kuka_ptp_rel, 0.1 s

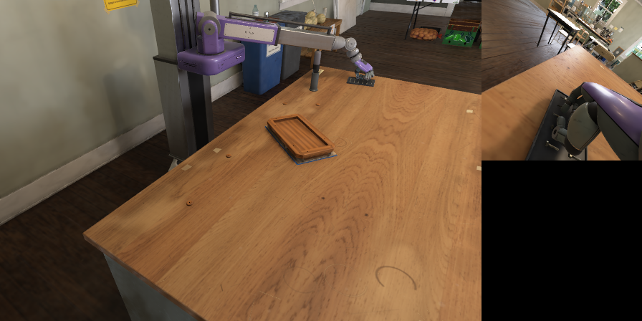R joints -40 80 283 -22 -48 46, 735 528 3, -1 10 -99, 99 10 0, 0, tips 17 36 104, 19 60 104, 7 37 87, -9 31 78, -18 32 70. Torso joints 595. Base. Camera 1158 -1319 698, -47 67 -58, 82 57 -2

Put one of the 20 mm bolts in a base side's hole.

PTP_REL {A1 0.07, A2 -0.10, A3 -0.8, A4 0.45, A5 0.21, A6 -0.40}
